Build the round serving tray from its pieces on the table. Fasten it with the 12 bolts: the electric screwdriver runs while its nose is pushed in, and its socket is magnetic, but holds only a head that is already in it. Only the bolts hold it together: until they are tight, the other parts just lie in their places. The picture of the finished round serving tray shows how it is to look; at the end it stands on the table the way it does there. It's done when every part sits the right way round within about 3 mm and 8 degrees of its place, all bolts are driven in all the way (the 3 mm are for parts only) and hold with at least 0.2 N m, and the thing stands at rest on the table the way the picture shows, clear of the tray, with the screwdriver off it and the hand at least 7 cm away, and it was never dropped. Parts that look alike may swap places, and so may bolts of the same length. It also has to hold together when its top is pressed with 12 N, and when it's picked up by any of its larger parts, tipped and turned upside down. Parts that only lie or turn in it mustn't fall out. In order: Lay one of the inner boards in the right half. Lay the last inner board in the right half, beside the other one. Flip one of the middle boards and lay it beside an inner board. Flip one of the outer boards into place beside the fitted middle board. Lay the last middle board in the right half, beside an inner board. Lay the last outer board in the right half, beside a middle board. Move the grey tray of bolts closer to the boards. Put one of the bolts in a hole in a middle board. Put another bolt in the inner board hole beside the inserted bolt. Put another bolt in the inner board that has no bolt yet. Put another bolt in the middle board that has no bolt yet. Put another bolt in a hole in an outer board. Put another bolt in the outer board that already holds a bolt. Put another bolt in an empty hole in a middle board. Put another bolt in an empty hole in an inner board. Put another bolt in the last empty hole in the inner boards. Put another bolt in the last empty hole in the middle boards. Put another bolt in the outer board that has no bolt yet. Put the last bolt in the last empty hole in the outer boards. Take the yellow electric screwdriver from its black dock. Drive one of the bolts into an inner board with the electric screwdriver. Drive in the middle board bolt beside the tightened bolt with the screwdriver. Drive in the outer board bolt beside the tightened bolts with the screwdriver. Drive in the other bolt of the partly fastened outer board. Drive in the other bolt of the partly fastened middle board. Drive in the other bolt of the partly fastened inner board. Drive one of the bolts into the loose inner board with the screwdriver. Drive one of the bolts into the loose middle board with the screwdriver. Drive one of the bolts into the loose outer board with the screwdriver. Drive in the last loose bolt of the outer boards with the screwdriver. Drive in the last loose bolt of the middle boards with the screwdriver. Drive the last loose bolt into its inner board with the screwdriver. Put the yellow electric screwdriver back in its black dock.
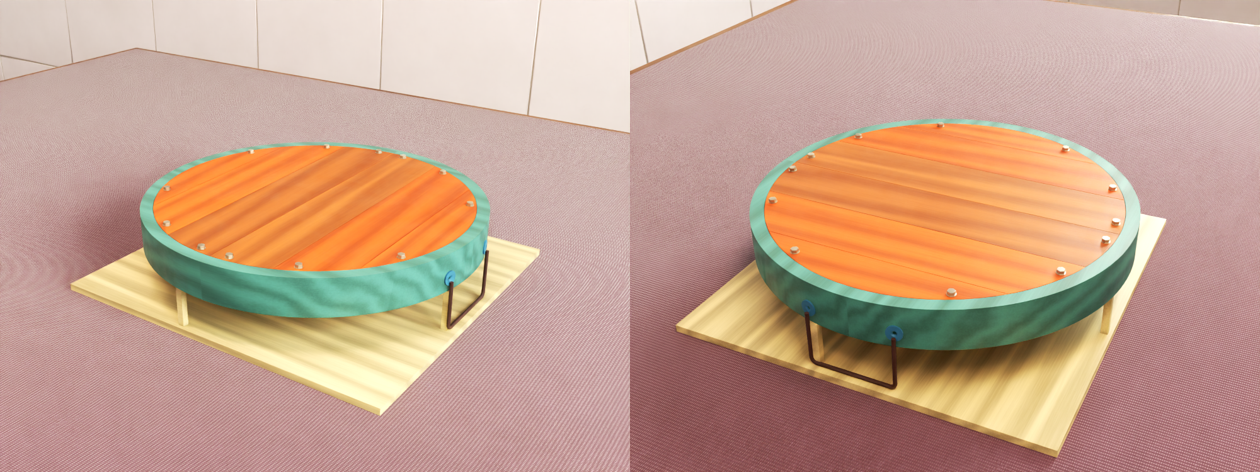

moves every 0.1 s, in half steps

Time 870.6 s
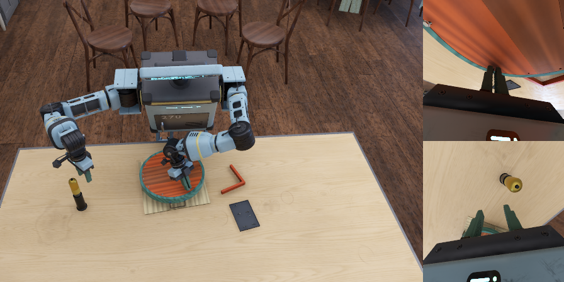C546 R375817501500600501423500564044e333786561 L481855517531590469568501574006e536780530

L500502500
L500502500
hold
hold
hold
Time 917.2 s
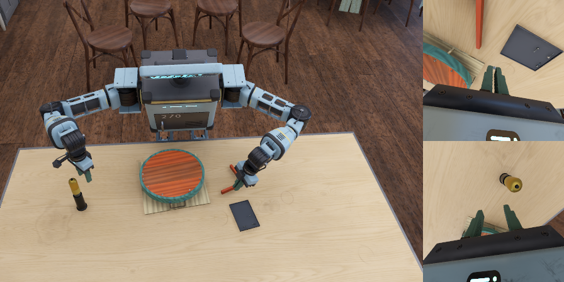C546 R375817501500600501423500564044e333785561 L532848515464593498546516413006e605795574

L442490552523494471500
L441490554521492471500e458482433
L441492556520492469500
L439496557520492467500
L438498553520492469500
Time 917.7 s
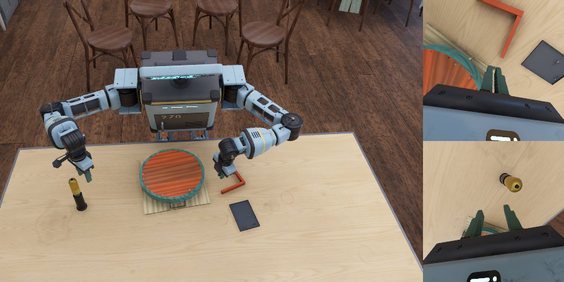C546 R375817501500600501423500564044e333785561 L516846530493599515557516420006e592791556

L439500555518492470500
L441500554516494468500
L443500554515494466500
L446502551516492468500e403492445
L452506545515492471500
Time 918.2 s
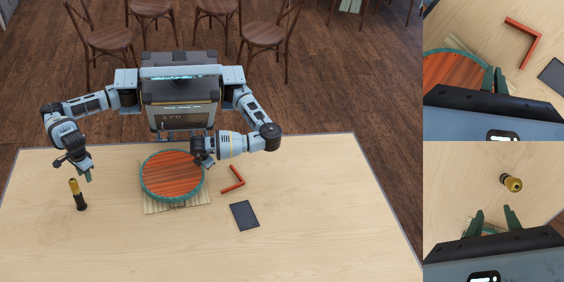C546 R375817501500600501423500564044e333786561 L500846545521593530566509426006e568789538

L458508541511494474500
L466508533510496476500e424494476
L474512524509496479500e432482482
L480520518504498486500
L485528515503500495500
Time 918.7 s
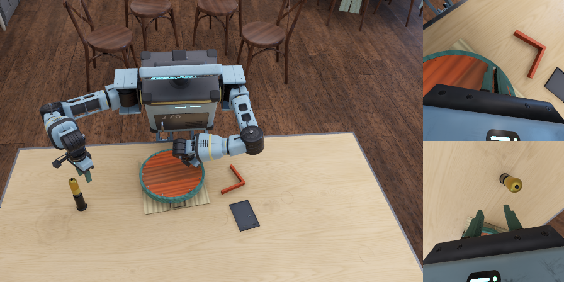C546 R375817501500600501423500564044e333785561 L492850552537585537570501428006e548788531

L492526509
L497520503500498500500
L500512500
hold
hold
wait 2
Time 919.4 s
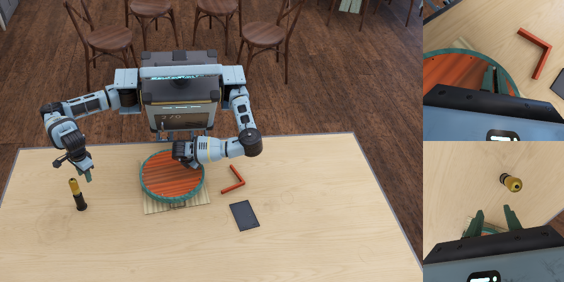C546 R375817501500600501423500564044e333785561 L492854553537585538570501429006e547791531

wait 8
L501502502
L499504502
L499506502
L498504501
L498502499
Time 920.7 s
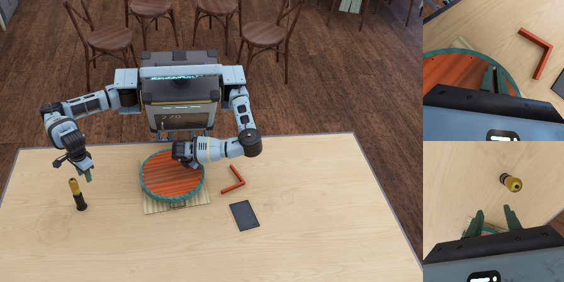C546 R375817501500600501423500564044e333785561 L492855553537585538570501429006e546791531

L498502499
L497500497
L499500496
L501500496
L503500497
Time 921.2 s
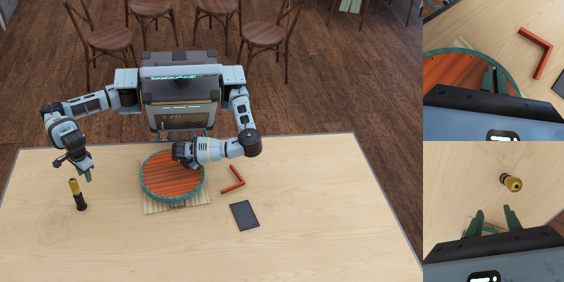C546 R375817501500600501423500564044e333785561 L492855553537585538570502429006e546792531

L504500499
L504500501
L505500503
L503500503
L501500502
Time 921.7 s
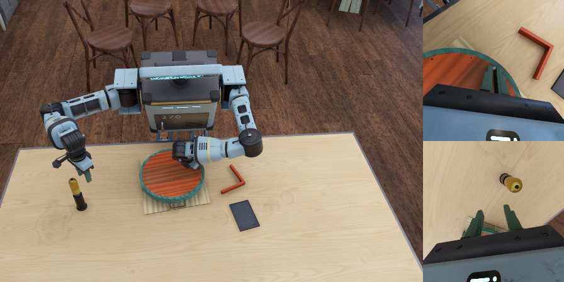C546 R375817501500600501423500564044e333785561 L492855553536585538570502429006e547792531

L498500501
hold
L499500498
hold
L502500499
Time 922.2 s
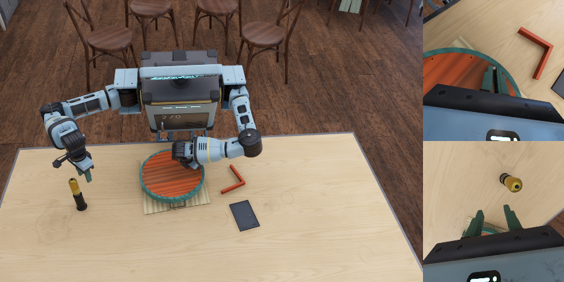C546 R375817501500600501423500564044e333785561 L492855553537585538570502429006e546792531

L502502499
L500504500
hold
hold
hold
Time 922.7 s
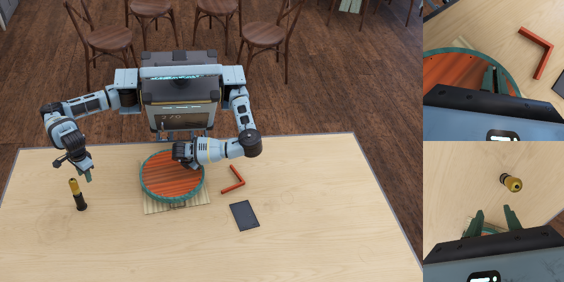C546 R375817501500600501423500564044e333785561 L492855553537585538570502429006e547792531

hold
hold
hold
hold
hold
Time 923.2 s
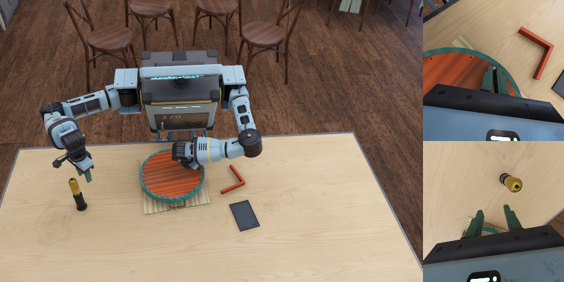C546 R375817501500600501423500564044e333785561 L492855553537585538570501429006e547792531

hold
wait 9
L500500500500500500514
L500500500500500500505
hold
hold
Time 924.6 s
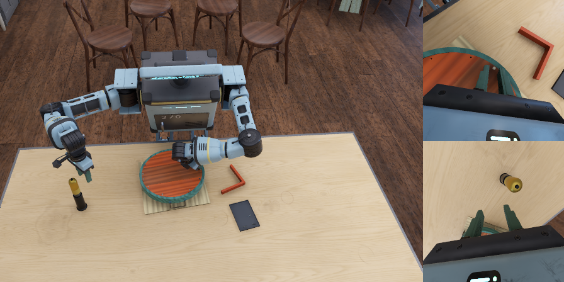C546 R375817501500600501423500564044e333785561 L492855553537585538570502429020e547792531

hold
hold
hold
hold
L500498500
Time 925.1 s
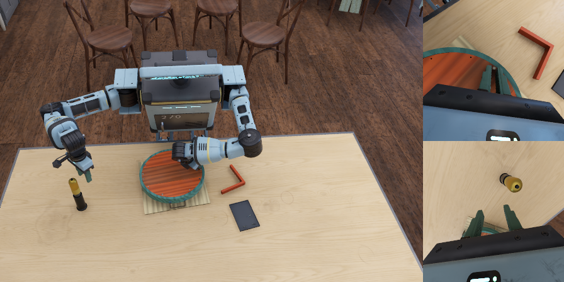C546 R375817501500600501423500564044e333785561 L492855553537585538570502429011e547792531

L503484495499504498500e496482499
L509464489501510496500
L525462472502518491500e496450499
L544470450502526487500e494432500
L560480433502528487500e495420504
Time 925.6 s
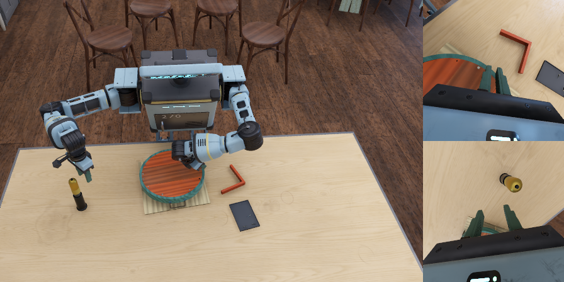C546 R375817501500600501423500564044e333785561 L499848545549581532558498418011e545781531

L568488424504526486500e500432506
Re500496500 L570490424504524486500
L568494426503522489500e512474507
L570498426503522489500e506470507
L570504426503520489500
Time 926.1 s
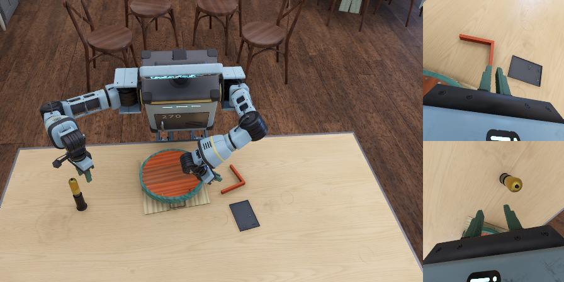C546 R375817501500600501423500564044e333784561 L518846524563574523539496408011e547769533

L568506424503518489500
L568508426505518488500e508506500
L568508426505518488500
L566508425503518489500
L568512424505518488500
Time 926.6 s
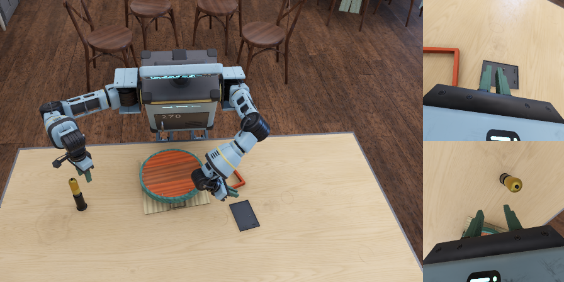C546 R375817501500600501423500564044e333784561 L537848503574566516523498403011e549770533

L570520426505518488500
L563528430505516488500
L557534436505516488500
L545544448504512491500
L533554462501506496500
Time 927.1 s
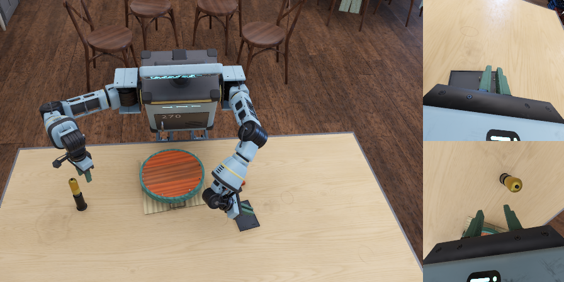C546 R375817501500600501423500564044e333784561 L553857486581558510511501401011e548780531

L523560477e499560498
L511558488498502501500
L505550496
L499540498
L498532499e499534504
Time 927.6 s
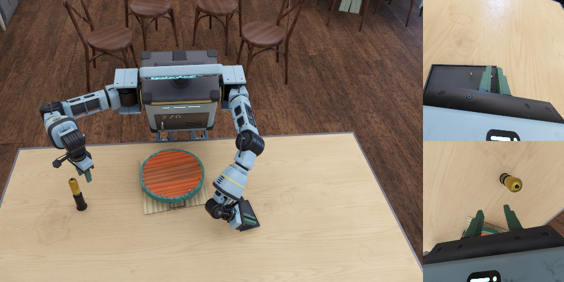C546 R375817501500600501423500564044e333785561 L555870484581558509510501401011e546793531

L498524499
L501514502
L499504504
L500500506
L500500506
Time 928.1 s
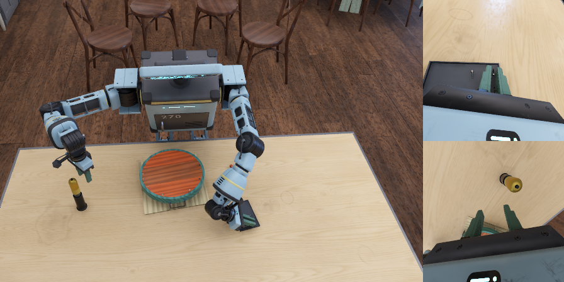C546 R375817501500600501423500564044e333785561 L555872485581558508510501400011e547796531

hold
L500504500
L500506500
L500508500
hold
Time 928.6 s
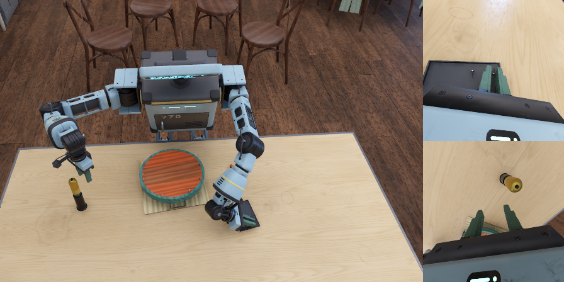C546 R375817501500600501423500564044e333785561 L555873485581558508510500401011e547797532

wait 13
L500504500500500500489
hold
hold
L500504500501500502500
hold
hold
hold
hold
hold
hold
hold
hold
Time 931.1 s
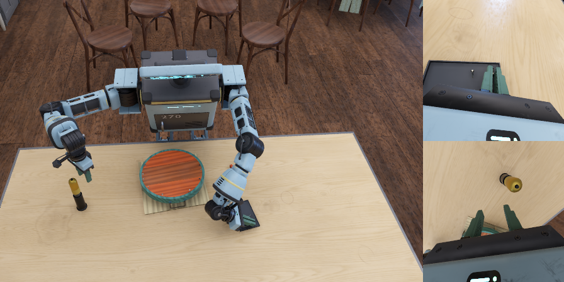C546 R375817501500600501423500564044e333785561 L555873485581557508510500401006e546797532

L498488501
L498462501
L497440505505502505500
L491432513514504513500
L485434521520506519500
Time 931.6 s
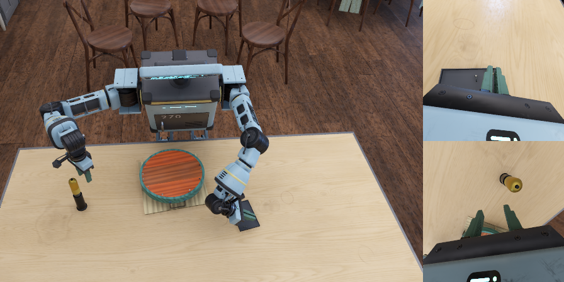C546 R375817501500600501423500564044e333785561 L554862486579561509508506400006e552788532

L479450527523508523500
L473464535526508524500
L467472538524510524500
L464476542522510525500
L459480547522510527500
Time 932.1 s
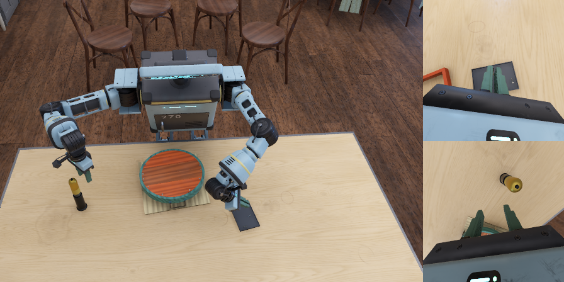C546 R375817501500600501423500564044e333785561 L546852496564575518495527404006e561779535

L457482552522512527500e524482512
L453484555520512527500
L449488556518512528500
L449492560518514528500
L446492565518514528500e517498510
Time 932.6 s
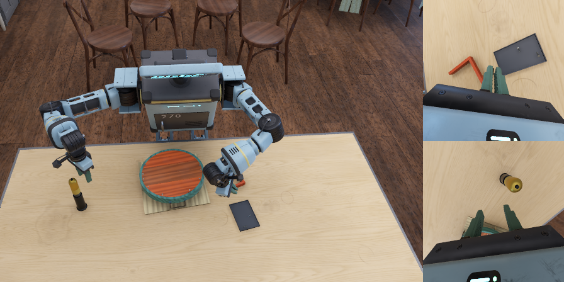C546 R375817501500600501423500564044e333784561 L532847511546585525473540412006e568776538

Re499506498 L445494568516514529500
L443496568515514529500e516504506
Re501508498 L443498570515516529500
L440488567513516530500e510504505
Re499492502 L440496567513516530500
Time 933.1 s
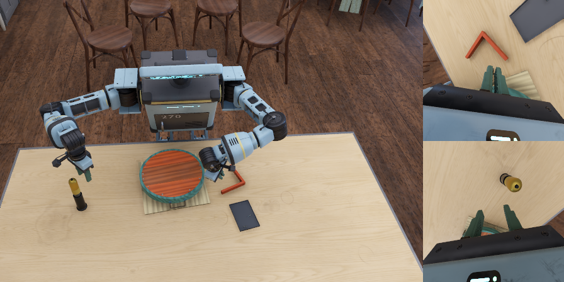C546 R375816500500600500423500564044e333785561 L516845530526591531449540424006e572776540

L443506568513516530500
L440498565509516531500
L442502567507516531500
L445502563507516531500
L448506559507516531500
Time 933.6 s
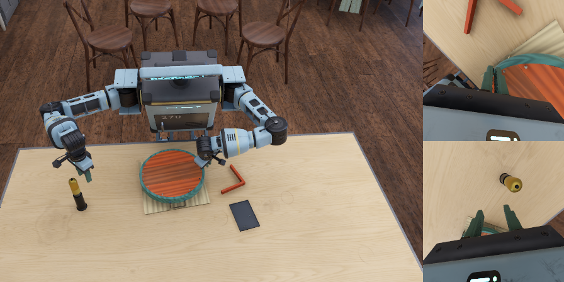C546 R375817501500600501423500564044e333785561 L501845548505593537428529437006e573784541

L449506554505514532500e502524501
L456506548502514530500
L465508543501514527500
L473510535502512522500
L477512527500510521500
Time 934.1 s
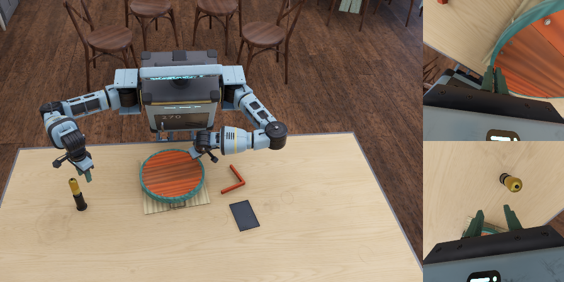C546 R375817501500600501423500564044e333785561 L490847561486591540415510448006e574791541

L481516520500506515500
L484522517500504508500
L489524512
L495522505
L498516501
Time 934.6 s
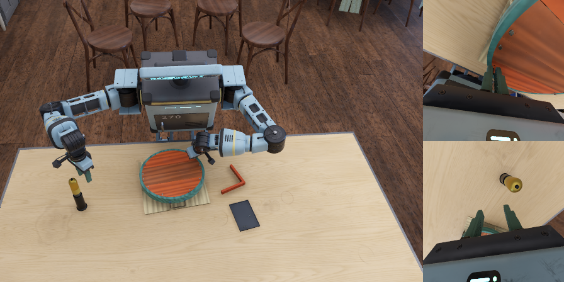C546 R375817501500600501423500564044e333785561 L486853565481589541413503451006e573797541

L500508500
hold
hold
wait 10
L498502499
L498504499
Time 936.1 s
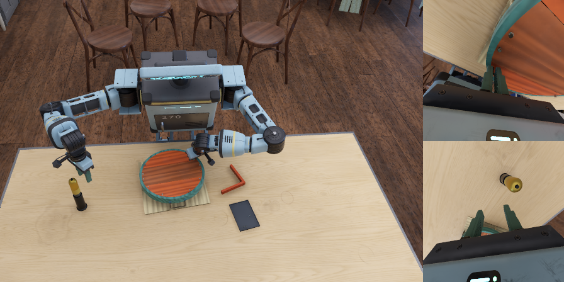C546 R375817501500600501423500564044e333785561 L486854565481589541413503451006e573797541

L499506498
hold
L499502496
L501500496
L503500495
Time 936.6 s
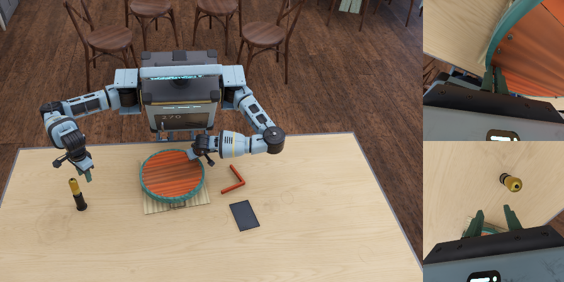C546 R375817501500600501423500564044e333785561 L486855565481589541413504451006e573798541

L505500496
L506500498
hold
L502502501
hold
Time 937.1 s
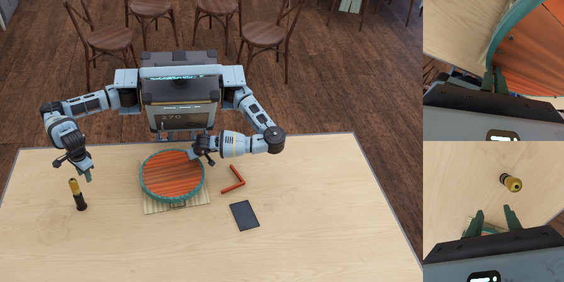C546 R375817501500600501423500564044e333785561 L486855565480589541413503451006e574798542

L501500502
L498500501
L499498498e495490497
L501498496
L503500497
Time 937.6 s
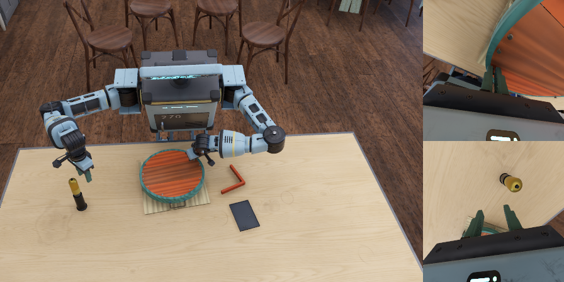C546 R375817501500600501423500564044e333784561 L486855564481589541413503451006e573797541

hold
L502504499
hold
L502506499
hold
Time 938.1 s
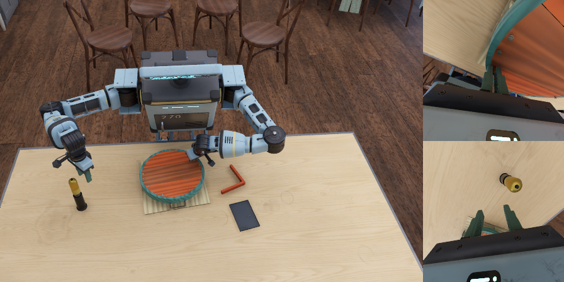C546 R375817501500600501423500564044e333784561 L486855565480589541413503451006e573797542

hold
hold
hold
hold
hold
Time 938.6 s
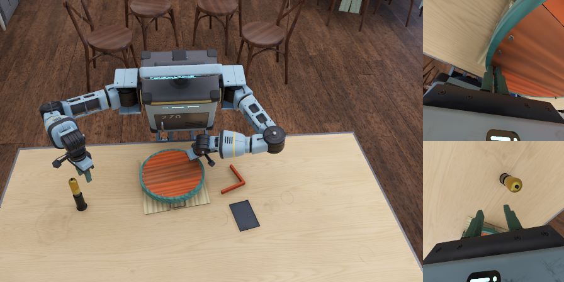C546 R375817501500600501423500564044e333784561 L486855565480589541413503451006e573797542

hold
hold
hold
hold
hold
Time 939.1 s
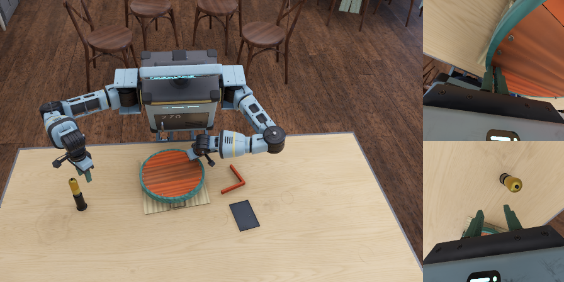C546 R375817501500600501423500564044e333784561 L486855565480589541413503451006e573797541

hold
hold
hold
hold
hold
